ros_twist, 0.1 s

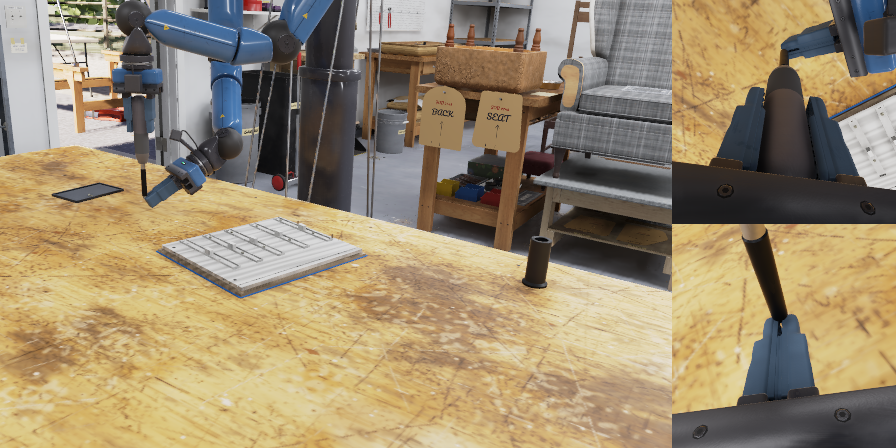R 496 -54 813, 81 -29 -51, -34 -94 0, 1. L 511 -62 981, 0 2 -100, -58 81 1, 31. Base. Camera 1426 1058 1244, -79 -52 -32, -56 83 5

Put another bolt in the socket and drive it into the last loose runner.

right_twist: {linear: {x: 0.002, y: 0.001, z: -0.005}, angular: {x: 0.00, y: 0.00, z: 0.00}}
right_gripper: {position: 0.000}
left_twist: {linear: {x: 0.000, y: 0.000, z: 0.000}, angular: {x: 0.00, y: 0.00, z: 0.00}}
left_gripper: {position: 0.000}
cmd_vel: {linear: {x: 0.000, y: 0.000}, angular: {z: 0.00}}
